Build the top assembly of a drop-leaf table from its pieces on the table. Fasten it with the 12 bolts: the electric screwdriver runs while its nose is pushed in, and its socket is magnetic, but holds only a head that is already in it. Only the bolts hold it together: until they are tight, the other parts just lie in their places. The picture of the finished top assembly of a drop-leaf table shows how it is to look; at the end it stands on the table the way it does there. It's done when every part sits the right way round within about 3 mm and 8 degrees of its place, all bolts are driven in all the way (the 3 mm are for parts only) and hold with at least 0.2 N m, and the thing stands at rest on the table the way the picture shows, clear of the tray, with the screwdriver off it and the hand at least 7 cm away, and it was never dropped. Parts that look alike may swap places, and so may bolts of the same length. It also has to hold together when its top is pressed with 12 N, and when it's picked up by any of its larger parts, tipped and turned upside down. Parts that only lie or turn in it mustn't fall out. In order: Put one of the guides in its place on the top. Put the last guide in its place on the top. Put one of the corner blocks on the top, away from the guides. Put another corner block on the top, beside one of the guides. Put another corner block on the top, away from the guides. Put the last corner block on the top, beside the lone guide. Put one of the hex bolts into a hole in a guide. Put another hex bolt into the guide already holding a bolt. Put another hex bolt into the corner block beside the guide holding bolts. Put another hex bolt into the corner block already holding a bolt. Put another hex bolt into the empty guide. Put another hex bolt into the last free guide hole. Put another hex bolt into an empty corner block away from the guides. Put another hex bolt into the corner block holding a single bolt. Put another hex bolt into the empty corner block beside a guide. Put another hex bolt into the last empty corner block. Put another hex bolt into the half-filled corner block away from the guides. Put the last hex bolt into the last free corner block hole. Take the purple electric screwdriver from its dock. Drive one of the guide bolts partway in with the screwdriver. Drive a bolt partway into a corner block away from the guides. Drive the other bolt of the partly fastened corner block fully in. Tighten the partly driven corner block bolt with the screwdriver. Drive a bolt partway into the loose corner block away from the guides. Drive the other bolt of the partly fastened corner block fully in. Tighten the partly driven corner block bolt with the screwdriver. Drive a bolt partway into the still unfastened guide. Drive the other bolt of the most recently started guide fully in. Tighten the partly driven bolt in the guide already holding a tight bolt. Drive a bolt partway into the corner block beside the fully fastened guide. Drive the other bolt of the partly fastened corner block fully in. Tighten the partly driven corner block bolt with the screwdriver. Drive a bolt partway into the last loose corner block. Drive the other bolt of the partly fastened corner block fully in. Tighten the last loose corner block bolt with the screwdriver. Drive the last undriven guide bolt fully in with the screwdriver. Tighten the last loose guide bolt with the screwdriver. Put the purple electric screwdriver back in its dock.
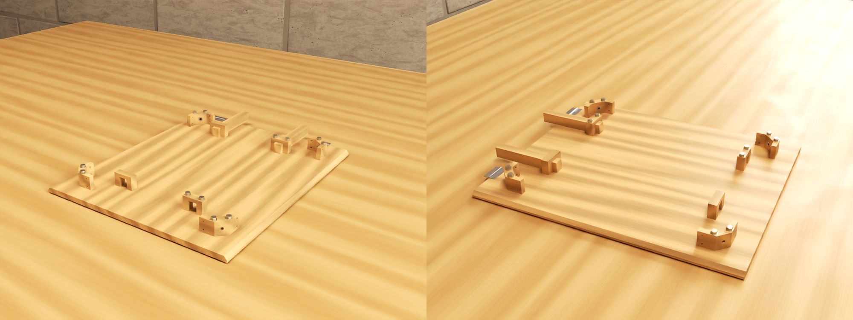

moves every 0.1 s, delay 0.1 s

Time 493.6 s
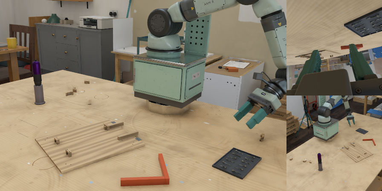C519 R590602478429565472537500407056e594494515

R535507506495478509500
R531508505495480507500
R526510505494483506500
R523514505495484505500
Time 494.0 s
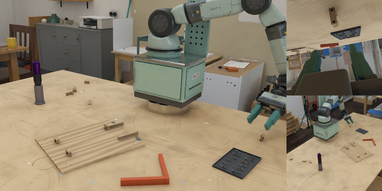C519 R604605480434553447563500423056e605502527

R517514503496487504500
R509511501497492502500e505514506
R504507501
R501503500500499500500
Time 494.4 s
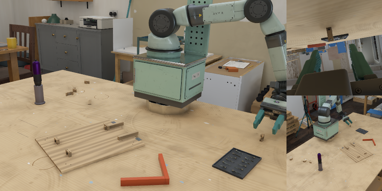C519 R610610481441547434574500433056e610510534

hold
hold
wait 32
R499501500500500500493
R499505501
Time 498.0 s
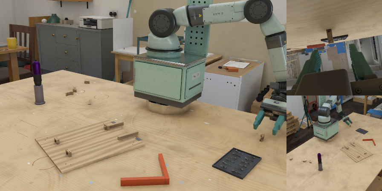C519 R610611481441547434575500433056e610511533

R498511501500501500500
R498516501500501500493
R498518501500501500500
R500514500500501500493
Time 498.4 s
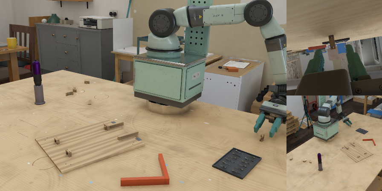C519 R609615482440547435574500433044e610514533

R500509500
R500504500500500500493
hold
R500500500500500500493
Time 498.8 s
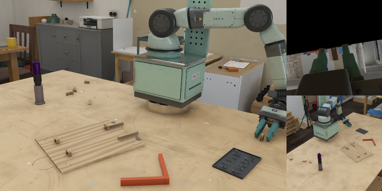C519 R609619482440547435573500432030e611518533

hold
R500500500500500500493
hold
R500500500500500500494
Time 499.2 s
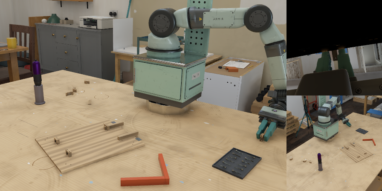C519 R609619482440547435573500432016e611518533

hold
R500500500500500500497
hold
hold
